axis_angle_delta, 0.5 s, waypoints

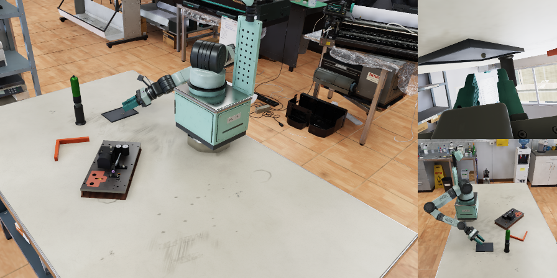R 159 -417 45, 78 -43 -45, 48 88 0, 28. Camera 1001 1020 933, -59 -60 -54, -74 68 5

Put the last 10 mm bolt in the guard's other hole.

position: 0.8 -0.4 -1.9; rotation: 0.01 -0.02 -1.00 4.7; gripper: 1.3
